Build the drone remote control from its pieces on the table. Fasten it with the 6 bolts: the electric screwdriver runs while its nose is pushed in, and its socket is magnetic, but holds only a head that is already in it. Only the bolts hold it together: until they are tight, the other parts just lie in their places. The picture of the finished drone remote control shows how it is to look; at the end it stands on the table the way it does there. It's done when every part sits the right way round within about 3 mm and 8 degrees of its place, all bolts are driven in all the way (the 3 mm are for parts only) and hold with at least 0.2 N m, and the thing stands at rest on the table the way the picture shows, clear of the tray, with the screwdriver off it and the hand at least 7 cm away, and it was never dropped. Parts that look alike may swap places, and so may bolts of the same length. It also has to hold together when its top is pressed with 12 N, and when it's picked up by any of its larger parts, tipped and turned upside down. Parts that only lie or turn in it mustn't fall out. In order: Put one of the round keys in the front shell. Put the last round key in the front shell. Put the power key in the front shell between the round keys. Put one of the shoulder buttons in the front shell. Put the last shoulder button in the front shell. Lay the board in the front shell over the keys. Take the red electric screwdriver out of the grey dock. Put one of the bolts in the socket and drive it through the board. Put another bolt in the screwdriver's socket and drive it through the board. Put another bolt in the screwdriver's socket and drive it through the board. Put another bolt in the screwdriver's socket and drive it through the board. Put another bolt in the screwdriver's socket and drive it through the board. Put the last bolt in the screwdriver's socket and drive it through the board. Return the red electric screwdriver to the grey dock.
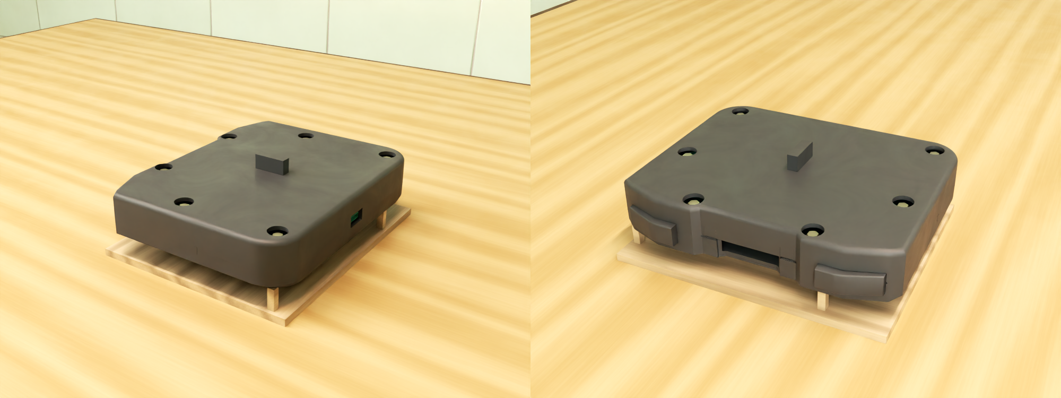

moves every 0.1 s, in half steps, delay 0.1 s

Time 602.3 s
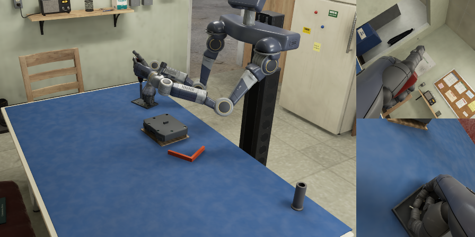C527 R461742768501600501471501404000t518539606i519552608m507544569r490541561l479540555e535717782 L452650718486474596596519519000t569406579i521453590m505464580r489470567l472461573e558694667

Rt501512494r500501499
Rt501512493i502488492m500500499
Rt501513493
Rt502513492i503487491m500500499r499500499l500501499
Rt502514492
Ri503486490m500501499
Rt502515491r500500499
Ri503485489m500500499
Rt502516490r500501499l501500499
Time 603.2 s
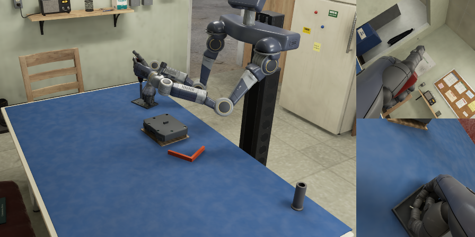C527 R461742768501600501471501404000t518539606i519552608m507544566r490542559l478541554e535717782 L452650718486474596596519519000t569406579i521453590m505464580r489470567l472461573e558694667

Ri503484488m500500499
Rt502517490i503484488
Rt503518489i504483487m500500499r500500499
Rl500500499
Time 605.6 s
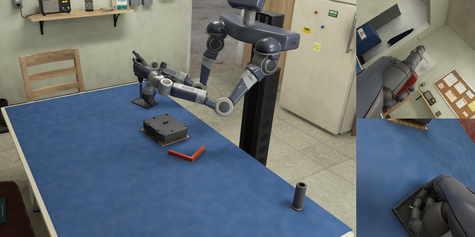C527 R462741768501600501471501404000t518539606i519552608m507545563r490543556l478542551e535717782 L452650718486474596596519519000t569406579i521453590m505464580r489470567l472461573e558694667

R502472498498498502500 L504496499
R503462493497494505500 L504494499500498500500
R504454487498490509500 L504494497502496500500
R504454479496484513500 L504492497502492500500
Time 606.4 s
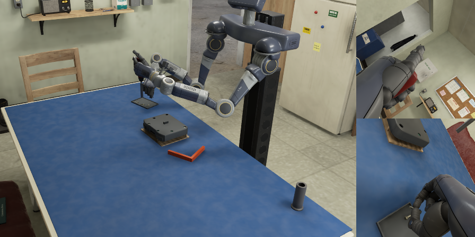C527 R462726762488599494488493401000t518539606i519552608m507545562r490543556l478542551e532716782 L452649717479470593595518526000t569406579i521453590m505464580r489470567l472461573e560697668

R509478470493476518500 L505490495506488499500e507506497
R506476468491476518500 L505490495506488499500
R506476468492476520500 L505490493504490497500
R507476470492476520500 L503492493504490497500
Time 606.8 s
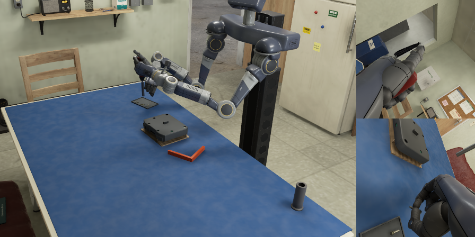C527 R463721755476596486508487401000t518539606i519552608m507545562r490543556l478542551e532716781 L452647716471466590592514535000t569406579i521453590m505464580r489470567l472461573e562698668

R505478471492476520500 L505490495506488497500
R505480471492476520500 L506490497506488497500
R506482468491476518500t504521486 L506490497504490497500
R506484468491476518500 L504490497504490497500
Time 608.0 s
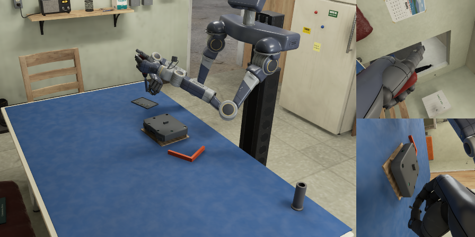C527 R463710734455574450564487424000t518539606i519552608m507545562r490543556l478542551e529715780 L452642712448459575581503558000t569406579i521453590m505464580r489470566l472461573e564696661

R503488471492476520500 L506492499504488497500
R505488473492476520500 L506492497504488497500
R505488475491476518500 L506494499504490497500
R503488475493476520500 L506494499504488497500
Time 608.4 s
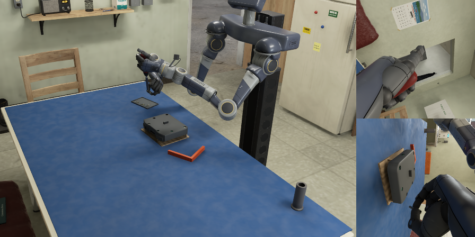C527 R463707727455563437578494438000t518539606i519552608m507545562r490543556l478542551e527714779 L452640712441458569576500565000t569406579i521453590m505464580r489470566l472461573e563695659

R503490473493476520500 L504494501503488495500
R503492473493478518500 L505494503503490495500
R502492477493482516500 L506496501504492497500
R503494483494486513500 L507508503502492498500
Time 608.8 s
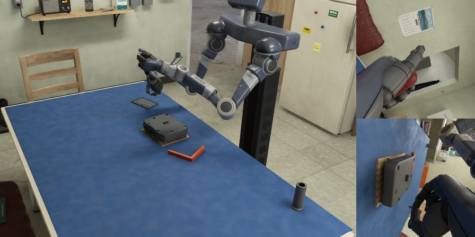C527 R464705721459554426588503453000t518539606i519552608m507545562r490543556l478542551e523712778 L452639711434457562570496571000t569406579i521453590m505464580r489470566l472461573e562694660

R502494489496490509500 L507520507
L506524511502498500500
R502498498 L506524509
L505516505
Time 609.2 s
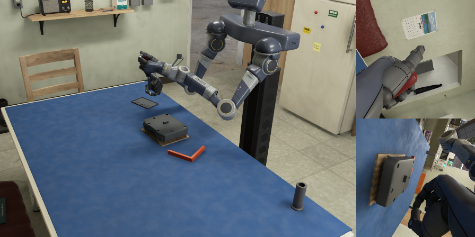C527 R463703719461548421591507460000t518539606i519552608m507545562r490543556l478542551e522712778 L453643713432457559567494574000t569406579i521453590m505464580r489470566l472461573e563697663

R504498499
hold
hold
hold
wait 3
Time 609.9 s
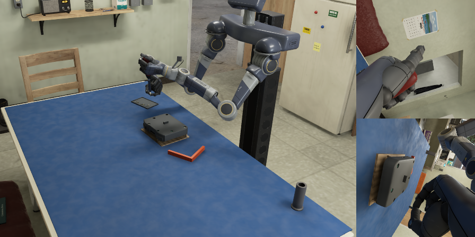C527 R463704718461548422591507459000t518539606i519552608m507545562r490543556l478542551e522712778 L453646713432457559567494574000t569406579i521453590m505464580r489470566l472461573e564698664

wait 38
L502500498498498498500
L499502494497492496500
Ri505479481 L499504494499490496500
L500504500
L501504504
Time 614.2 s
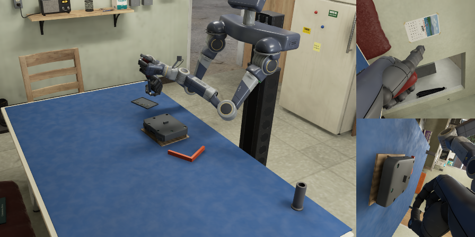C527 R463704718461548422591507459000t518539606i519552608m507545562r490543556l478542551e522712778 L452646712428458556564493577000t569406579i521453590m505464580r489470566l473461573e564698664

L502502502
L502504500
L502504500
L502502500
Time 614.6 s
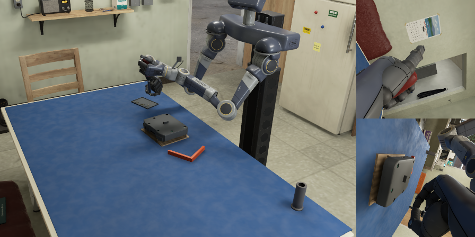C527 R463704718461548422591507459000t518539606i519552608m507545562r490543556l478542551e522712778 L452648713428458555563493577000t569406579i521453590m505464580r489470566l472461573e564699665

L502498502
hold
L507496503
L509496502
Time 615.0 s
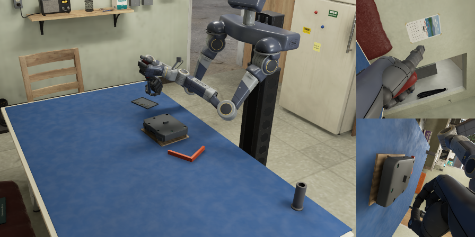C527 R463704718461548422591507459000t518539606i519552608m507545562r490543556l478542551e522712778 L452648713428458555563493577000t569406579i521453590m505464580r489470566l472461573e564699665

L508498499
hold
L500498498
L500498500
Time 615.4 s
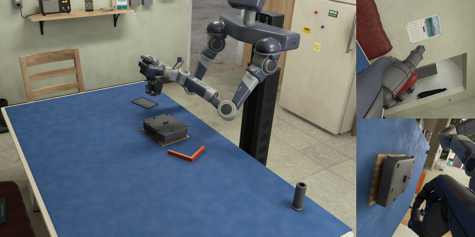C527 R464704718461548422591507459000t518539606i519552608m507545562r490543556l478542551e522712778 L453648713428458555563493577000t569406579i521453590m505464580r489470566l472461573e564699665

Rt504520487
L504500501
hold
hold
R502496500
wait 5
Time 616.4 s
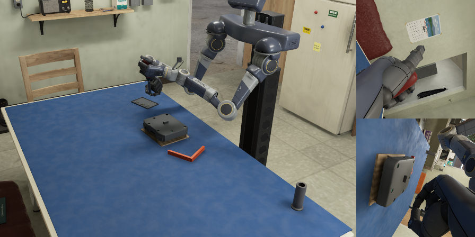C527 R463704718461548422591507459000t518539606i519552608m507545562r490543556l478542551e522712778 L452649713428459556563493577000t569406579i521453590m505464580r489470566l473461573e564699665

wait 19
L502496500
hold
L500496502
L500496502
L501496504
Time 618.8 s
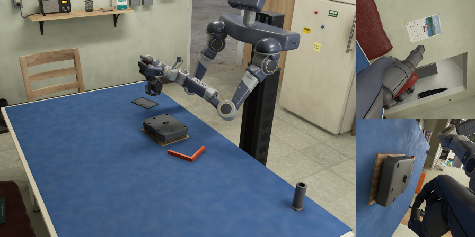C527 R463703718461548421591507459000t518539606i519552608m507545562r490543556l478542551e522712778 L452648713428459556564493577000t569406579i521453590m505464580r489470566l473461573e564699665

hold
hold
L507496497l500500497
L507496497
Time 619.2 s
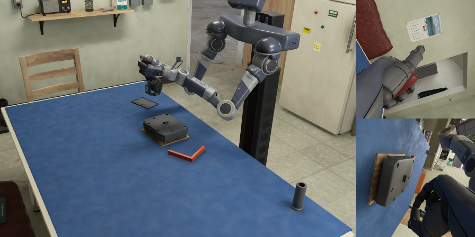C527 R463703718461548421591507459000t518539606i519552608m507545562r490543556l478542551e522712778 L452649714428459556564493577000t569406579i521453590m505464580r489470566l473461573e563699666

L506496497m500499493
hold
hold
hold
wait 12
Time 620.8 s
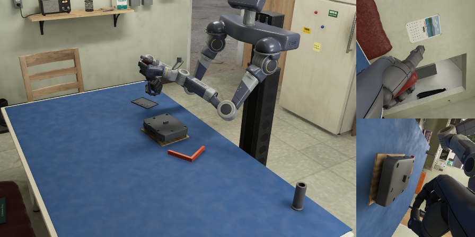C527 R463703718461548422591507459000t518539606i519552608m507545562r490543556l478542551e522712778 L452649713428458555563493577000t569406579i521453590m505464580r489470566l473461573e564699666

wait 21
Rt503520487
hold
hold
hold
hold
Ri505479480
hold
hold
hold
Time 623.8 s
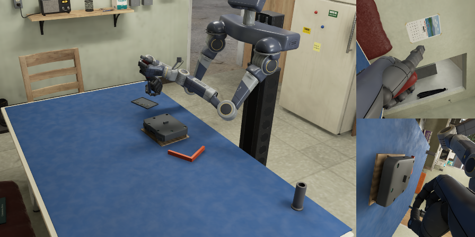C527 R463703718461548422591507459000t518539606i519552608m507545562r490543556l478542551e522712778 L452649713428458555563493577000t569406579i521453590m505464580r489470566l473461573e564699666

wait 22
Rt501511494i502488491
Rt501500500i500499500
Rt500498500i500501500
Rt500497500i499503500
Rt500496500i500504500
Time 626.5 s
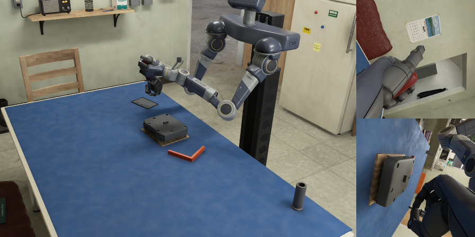C527 R463703718461548422591507459000t519538607i519552609m507545562r490543556l478542551e522712778 L452649713428458555563493577000t569406579i521453590m505464580r489470566l473461573e564699666

Rt500492501i499510500m500499503r500499502l500499502
Rt500495500m500499506r500497504l500499503
Rt499497500r500498506l501498506
Rm499500506r500499504l500499504
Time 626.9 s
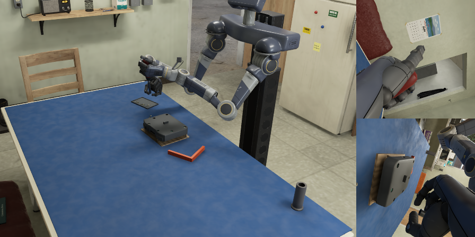C527 R463703718461548422591507459006t518531607i519561608m507544565r490541558l478541553e522712778 L452649713428458555563493577000t569406579i521453590m505464580r489470566l473461573e564699666

Rm499500506l500500503
R502498502502500500500r500500502l500500502 L504492497498498500500
R498494509504502497500m500500503r500500502 L507484495498496500500
R489494508509504492500t500502499i500498499r500500503l501499502 L513482493496492499500
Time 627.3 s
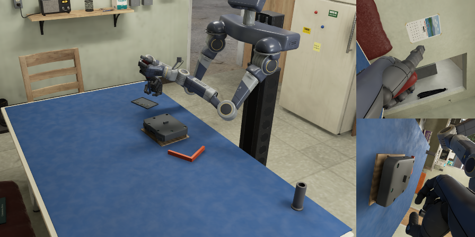C527 R463703719461549422591507459007t518531607i518563608m506544573r490540562l478540557e522711778 L452648713428458555563493577000t569406579i521453590m505464580r489470566l473461573e564699666

R478498502514506485500t500505498i500495498m500500499r500500501l501499500e467482506 L521492494491488498500
R474504491517508481500t501508497i501492497m500500497r500501498l501500498e458476514 L528502495489484498500
R472510483520510478500t501508496i501492496r500500497 L531508494489482498500
R479514477523510473500t500498501i500502501m500500502r500500502l500500502 L534512496487480498500
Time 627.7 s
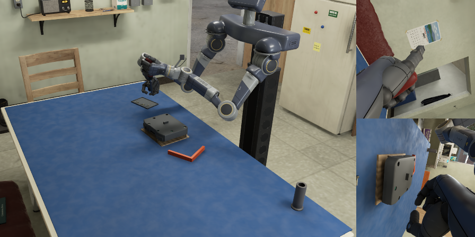C527 R459704719464560428590501456001t518535605i518558607m506544572r490540564l479539558e515708779 L456647711423462551556497583000t569406579i521453590m505464580r489470566l473461573e565700665

R491514471523510473500m500500502r500500502l500500502 L534514498488480500500
R502514467523510473500i499505503m500500502r500500502 L533516500488482500500
R514514465523510471500m500500501r500500501l500500501 L531518502489482498500
R524516463523510471500t500499501 L531518502489482498500
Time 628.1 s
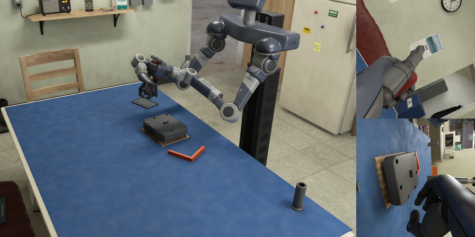C527 R456708714473578443585491449002t518534606i518560607m506543573r490540565l479539559e508703776 L462651710416466542543505590000t569406579i521453590m505464580r489470566l473461573e569704668

R533520459523510473500 L531518502490482500500
R539522458523508473500 L531520500490482500500
R547524457521508472500 L529520501490484500500
R553526458521508472500 L527520501489484498500r500498495
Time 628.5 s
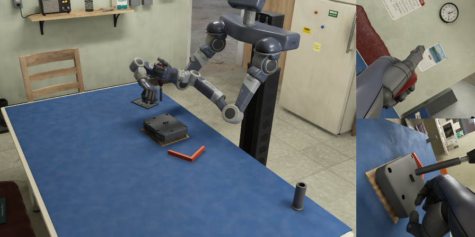C527 R463713706489591459579483441003t518533606i518560608m506543574r490540566l479539560e507701771 L468656710410470532530512595000t569406579i521453590m505464580r489470566l473461573e572707671

R555530459521508472500 L527524501489484498500
R552528462520506476500 L525526501492486500500
R546524465517506481500 L518524501494490499500
R536520473512504486500 L513522502496494499500
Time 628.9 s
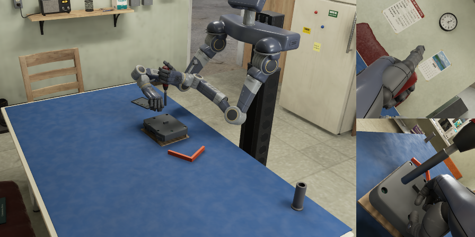C527 R474720697507596475571477433003t518533607i518560608m506543574r490540566l479539560e509701765 L473662710407472524519518596000t569406579i521453590m505464580r489470566l473461573e576709673

R524520485506502491500 L510522500498496498500
R511514496 L506516499498498500500
hold
R502500502500500500500
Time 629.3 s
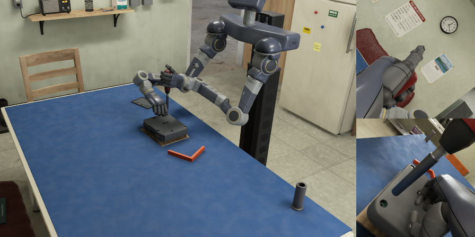C527 R480724694514597480568476430003t518533607i518560608m506543574r490540566l479539560e510702763 L475666710406473521516520597000t569406579i521453590m505464580r489470566l473461573e579711674

hold
hold
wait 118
R502490500
R500474498
